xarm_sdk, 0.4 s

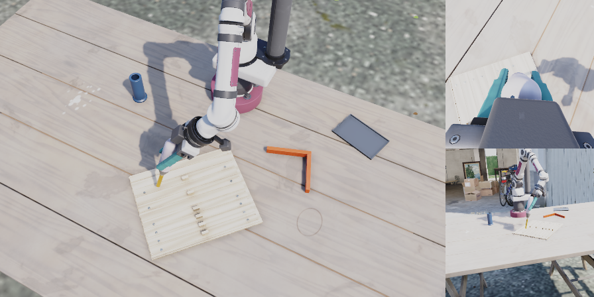R 413 -8 173, 24 -58 -78, -92 -39 0, 36. Camera 862 392 1091, -49 -25 -83, -46 89 0
arm.set_servo_cartesian([412.9, -8.0, 172.5, -179.9, -38.8, -67.3])
arm.set_gripper_position(380)

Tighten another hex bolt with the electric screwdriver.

arm.set_servo_cartesian([356.3, 32.2, 184.0, -180.1, -32.3, -67.5])
arm.set_gripper_position(274)
